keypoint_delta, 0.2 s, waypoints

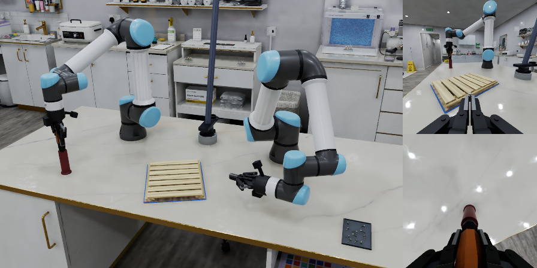R -643 735 1599, 0 100 -1, 67 -1 -75, 31. L 123 806 1367, -82 5 57, 57 0 82, 2. Camera 905, -1 41 91, 100 2 0

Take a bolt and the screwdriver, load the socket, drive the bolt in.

R500500500507500492493500507 L500500500497500496502500504
